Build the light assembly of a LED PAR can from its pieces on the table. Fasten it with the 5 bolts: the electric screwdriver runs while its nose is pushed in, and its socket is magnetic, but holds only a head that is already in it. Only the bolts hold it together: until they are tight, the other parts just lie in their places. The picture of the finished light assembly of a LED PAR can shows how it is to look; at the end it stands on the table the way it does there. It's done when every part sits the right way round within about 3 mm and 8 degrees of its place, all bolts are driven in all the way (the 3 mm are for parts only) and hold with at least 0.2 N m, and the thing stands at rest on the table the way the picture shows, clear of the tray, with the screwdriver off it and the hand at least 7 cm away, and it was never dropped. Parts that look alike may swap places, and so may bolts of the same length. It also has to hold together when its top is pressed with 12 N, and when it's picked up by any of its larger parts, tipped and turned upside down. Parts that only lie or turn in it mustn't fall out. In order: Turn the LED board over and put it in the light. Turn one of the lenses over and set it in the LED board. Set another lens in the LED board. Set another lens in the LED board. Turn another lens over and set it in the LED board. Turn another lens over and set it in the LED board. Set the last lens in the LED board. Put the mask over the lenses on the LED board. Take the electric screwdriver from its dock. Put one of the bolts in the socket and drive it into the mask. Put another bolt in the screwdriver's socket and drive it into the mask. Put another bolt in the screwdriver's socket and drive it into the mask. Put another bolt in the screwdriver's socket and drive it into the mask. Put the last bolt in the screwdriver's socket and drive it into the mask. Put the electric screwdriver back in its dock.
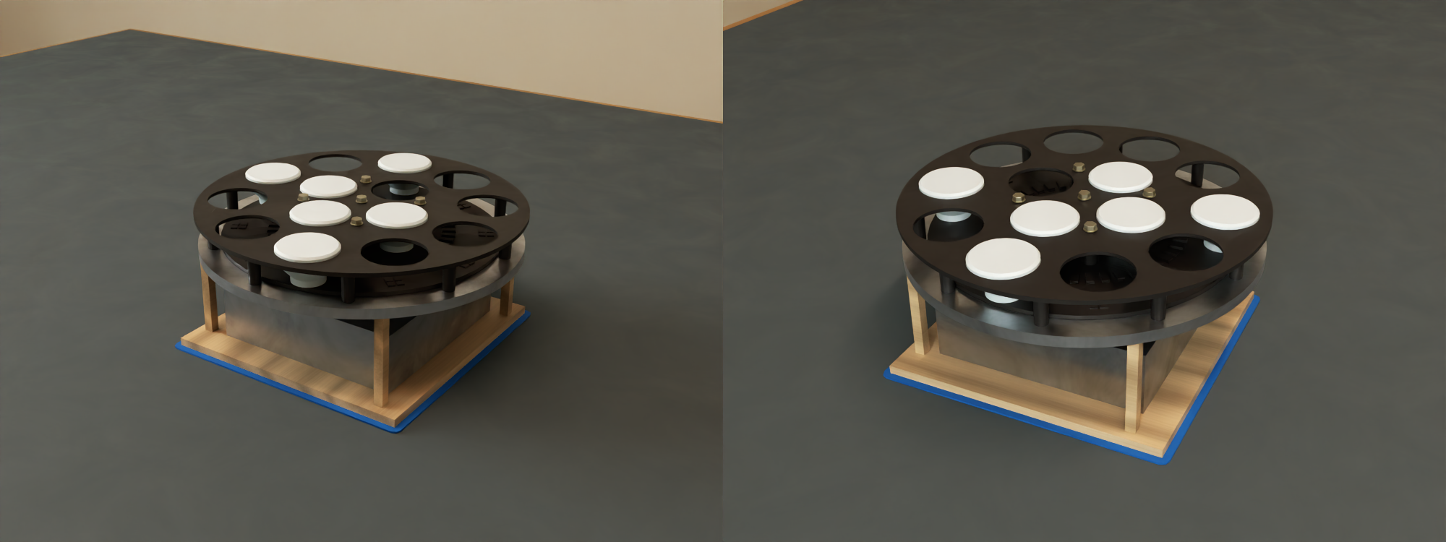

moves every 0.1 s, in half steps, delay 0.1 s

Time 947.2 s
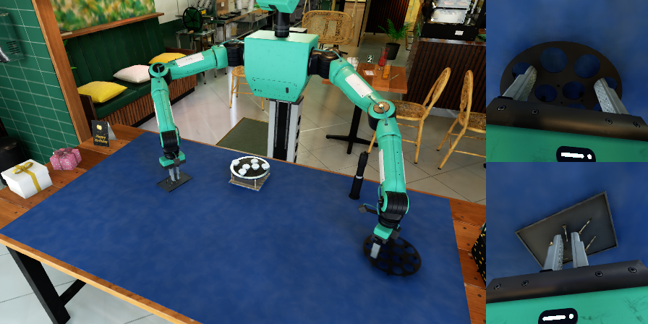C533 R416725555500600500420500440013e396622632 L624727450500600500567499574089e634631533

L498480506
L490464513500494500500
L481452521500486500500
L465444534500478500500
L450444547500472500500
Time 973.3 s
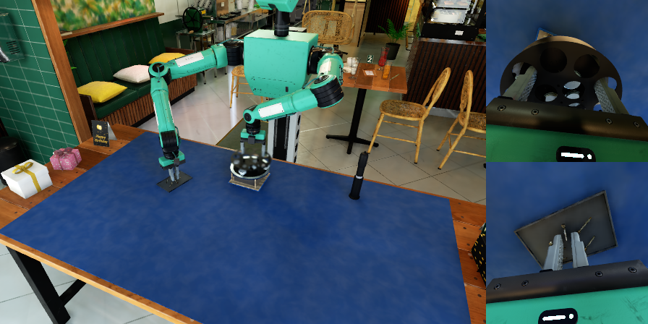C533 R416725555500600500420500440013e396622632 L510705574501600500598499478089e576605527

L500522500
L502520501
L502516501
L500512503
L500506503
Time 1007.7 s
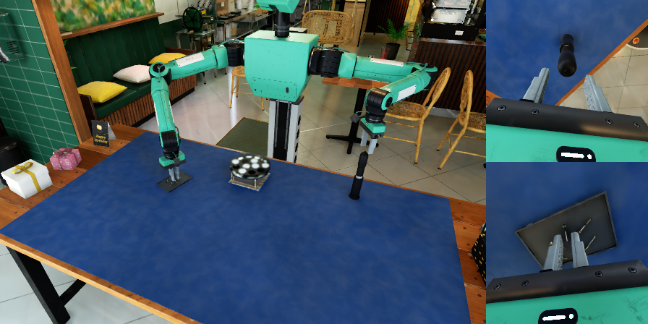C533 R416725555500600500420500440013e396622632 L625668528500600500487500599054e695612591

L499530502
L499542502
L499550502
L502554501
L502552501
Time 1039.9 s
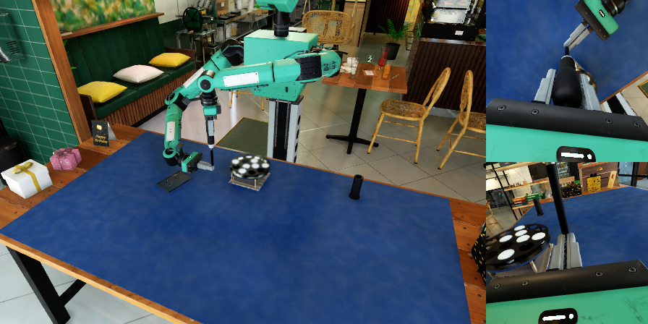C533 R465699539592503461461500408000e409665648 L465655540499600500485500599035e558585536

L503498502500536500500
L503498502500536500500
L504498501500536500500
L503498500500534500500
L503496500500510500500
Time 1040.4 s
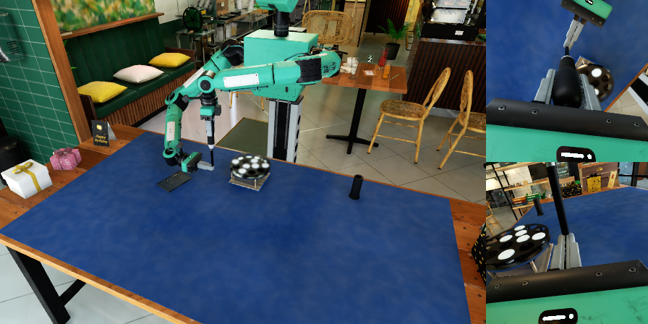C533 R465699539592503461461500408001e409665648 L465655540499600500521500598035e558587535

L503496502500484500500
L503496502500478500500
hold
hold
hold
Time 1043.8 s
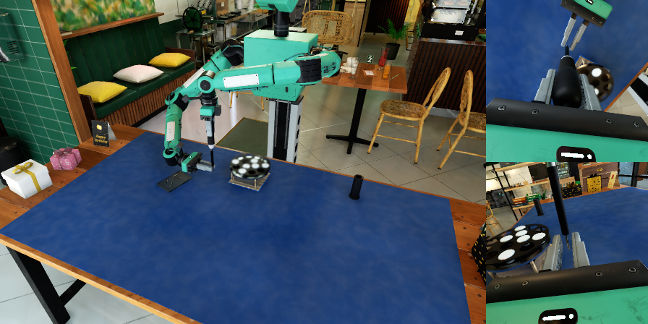C533 R465699539592502461461500408015e409665649 L465655540500600500515500599035e558587536

hold
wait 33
L504496501
L508496499
L517496498
L533496503
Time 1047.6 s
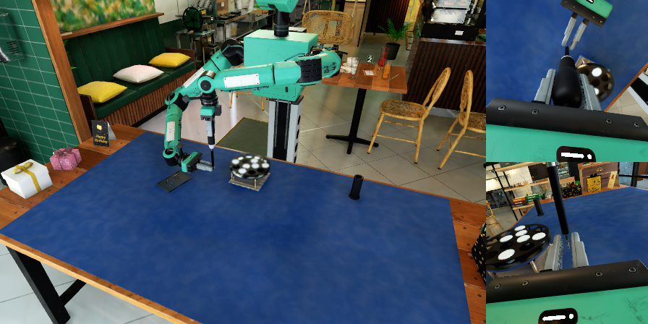C533 R465699539592502461461500408013e409665648 L466655539500600500515500599035e559587535

L550496514
L566496530
L578498544e558484482
L580500551
L580500551
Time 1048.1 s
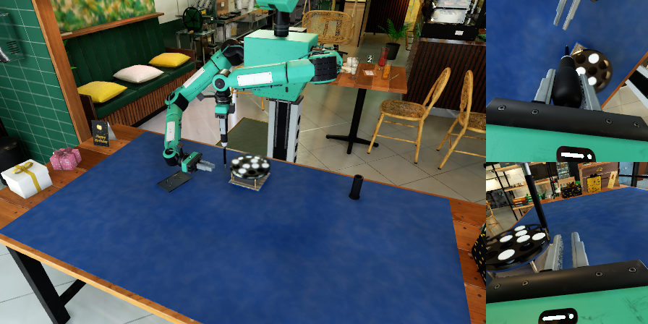C533 R465699539592502461461500408013e409665649 L482655547499600500515501599035e573583531

L581502552
L580502551
L578502550
L573502546e548490495
L560506537
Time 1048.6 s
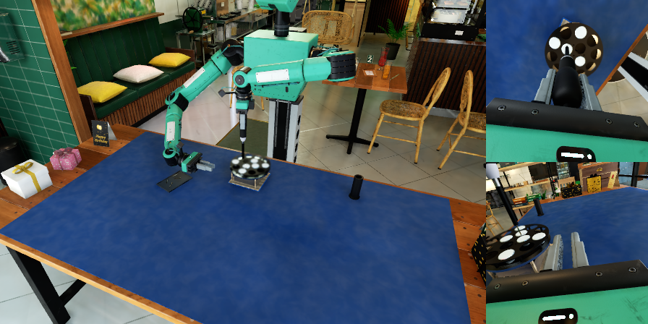C533 R465699539592502461461500408013e409665648 L502657560499600500515500599035e587581528

L543508526
L523508516
L511508506
hold
hold
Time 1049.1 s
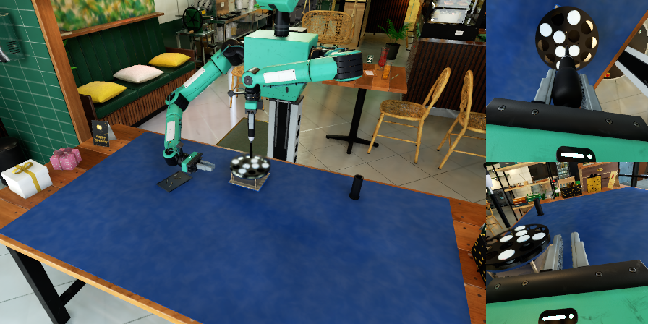C533 R465699539592502461461500408013e409665648 L508659564500600500515500599035e591581528

hold
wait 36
L499500502
L497504500
L499504502
L502502501
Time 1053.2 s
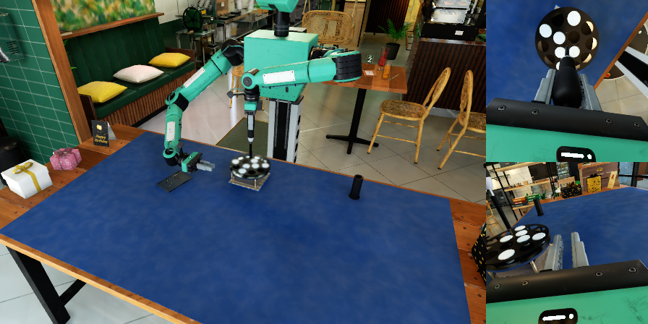C533 R465699539592502461461500408013e409665648 L507660564500600500515500599035e590582528

L503500502
L503500502
L502502501
L503504500
L503506500
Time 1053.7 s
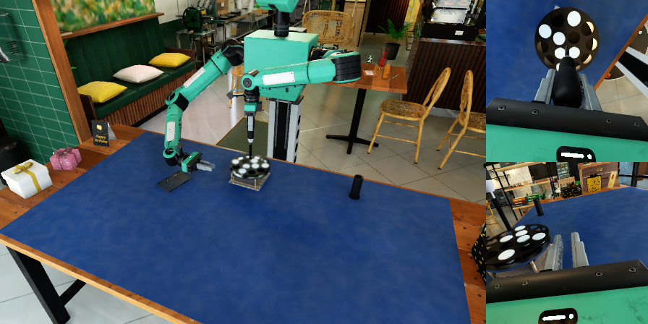C533 R465699539592502461461500408013e409665648 L507662564500600500515500599035e590582527

L502506501
L502508501
L502508501
L503506502
L503504502
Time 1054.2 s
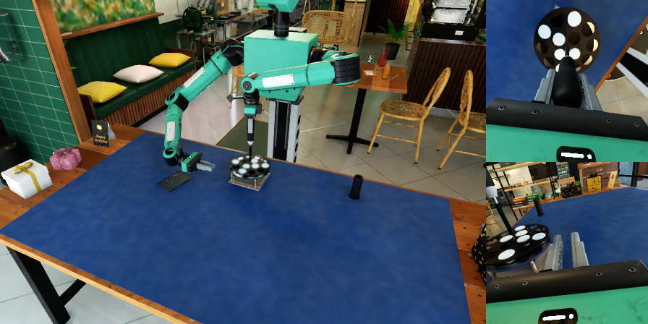C533 R465699539592502461461500408013e409665648 L507664563500600500515500599035e589584527

L503504502
L502504501
L503502500
L503502500
hold
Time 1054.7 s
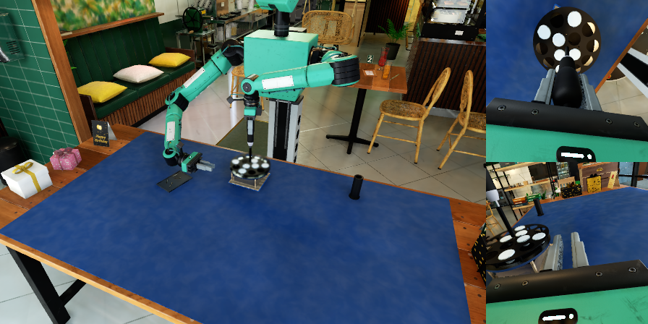C533 R465699539592502461461500408013e409665648 L507666563500600500515500599035e589585527

L503496502
hold
hold
hold
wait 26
L503498500
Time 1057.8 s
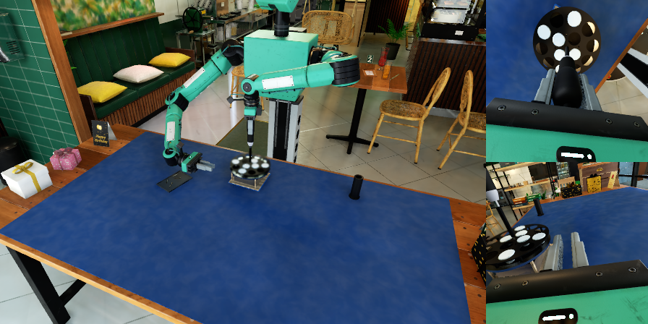C533 R465699539592502461461500408013e409665648 L507666564500600500515500599035e589585527

L503502500
L502506501
L502510501
hold
hold
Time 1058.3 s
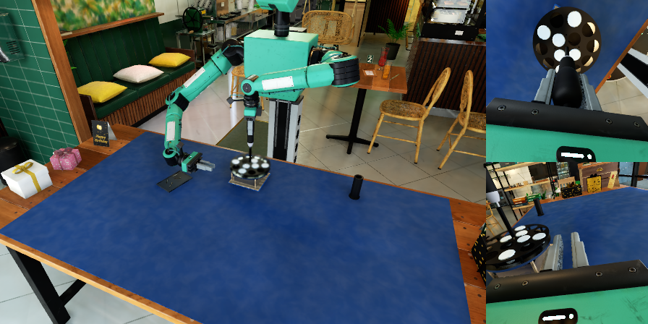C533 R465699540592502461461500408013e409665648 L507667563500600500515500599035e588586527

hold
hold
hold
Le505528494
L504506501
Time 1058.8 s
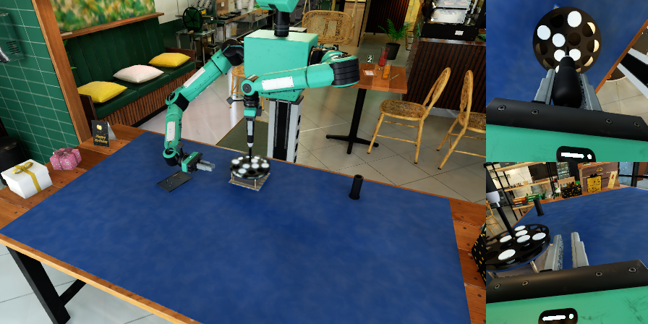C533 R465699540592502461461500408013e409665648 L507667563500600500515500599035e588586527

L504508501
hold
R500498503500500503500
R495500503501500506500 L502508501
R487504507502500514500
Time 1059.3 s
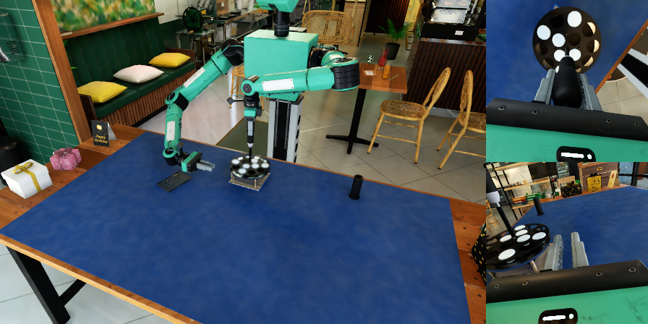C533 R464699540592504461461500408013e408664649 L507667563500600500515500599035e589589526

R476510511503500525500
R466514517505498532500
R461514520506498538500 L503508502
R458516523508496542500
R458516523508496542500
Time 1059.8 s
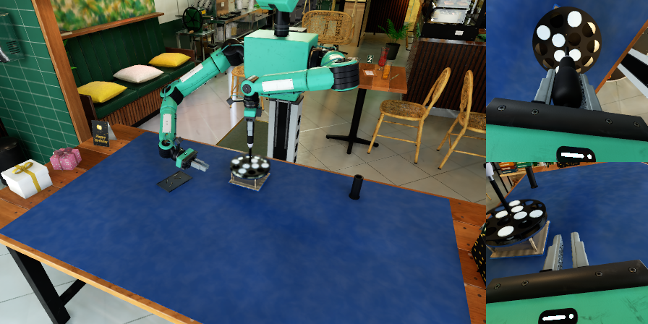C533 R456702543588529462463493407013e402656651 L507667563500600500515500599035e589589526

R458516520508496542500
R458516520508494542500
R455516521508494542500 L503508500
R454520522508494542500
R454520522509492540500
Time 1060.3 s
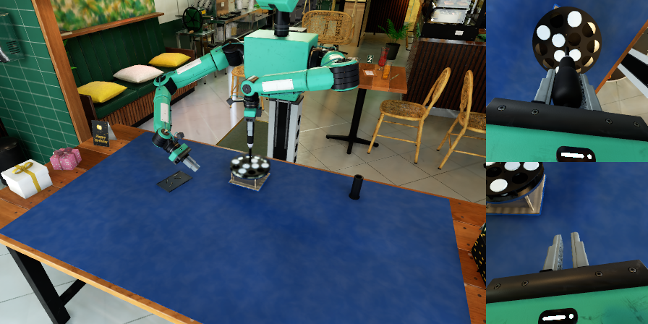C533 R443708549570565470472486405013e394641653 L507668563500600500515500599035e589589526

R456520523509492540500e487458487
R456520523510492542500 L504508501
R454520522512490540500
R457520522512490540500
R458522523512490540500
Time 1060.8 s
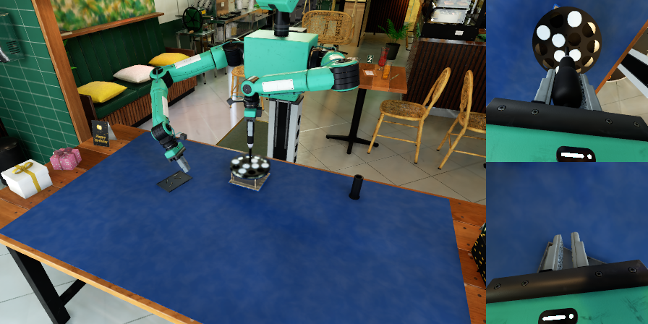C533 R431714555544588482485487402013e392631651 L507668563500600500515500599035e589589526

R458524523512490540500
R460526522513490538500 L503508502
R461528520514490537500
R466528517514490537500
R474528513512490533500 L503508500
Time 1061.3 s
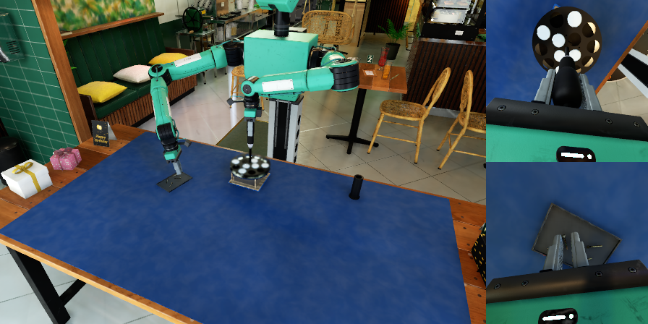C533 R420721561512599495498495400013e392628646 L507668564500600500515500599035e589589526

R484520508508494525500
R491512505506496515500
L503508502
hold
hold
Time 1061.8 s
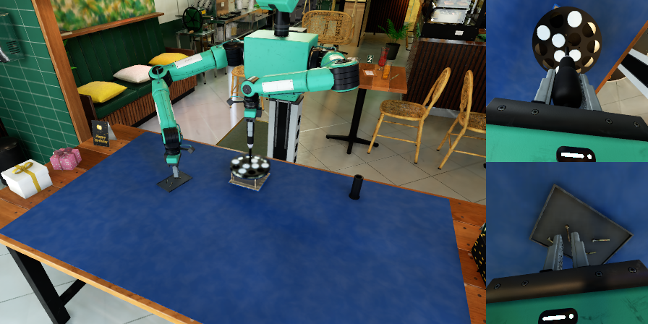C533 R417725562500600500501500400013e393628642 L507668564500600500515500599035e589590526

R503498500
hold
L503508500
hold
hold
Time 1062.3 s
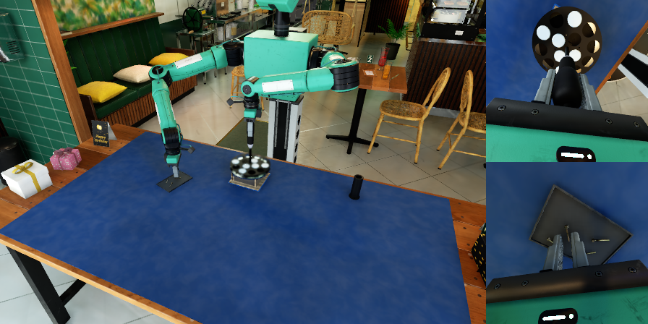C533 R417725561500600500501500400013e393628642 L507668563500600500515500599035e589590526

hold
L503508502
hold
hold
hold
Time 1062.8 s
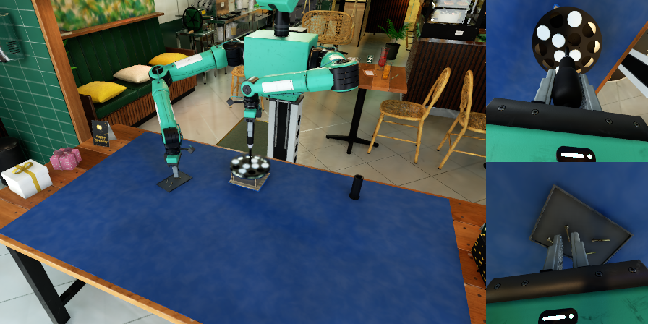C533 R417725562500600500501500400013e393628642 L507669564500600500515500599035e589590526

hold
L503508500
hold
hold
hold
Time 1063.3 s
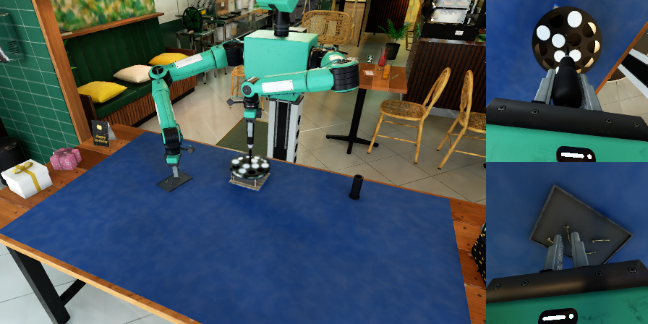C533 R417725562500600500501500400013e393628642 L507669563500600500514500599035e589590526

L503508502
hold
hold
hold
hold
